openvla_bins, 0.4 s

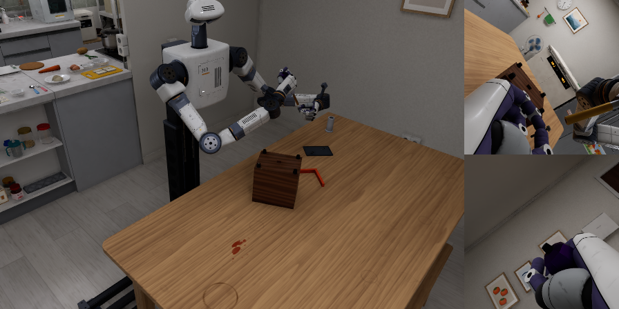R 247 -394 1751, -7 -69 72, 84 -43 -33, 0, tips 35 65 102, 20 38 68, 5 36 68, -9 31 65, -21 30 63. L 325 -219 1824, -97 9 -24, -25 -57 78, 0, tips 18 -41 105, 19 -54 107, 7 -45 63, -10 -43 56, -21 -42 51. Base. Camera 1065, 2 -85 -53

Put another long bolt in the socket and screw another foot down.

131 133 132 128 129 130 0 128 128 128 129 128 127 128 128 128 128 128 128 128 128 128 128 128 128 128 128 128 0 128 128 128 128 128 128 128 128 128 128 128 128 128 128 128 128 128 128
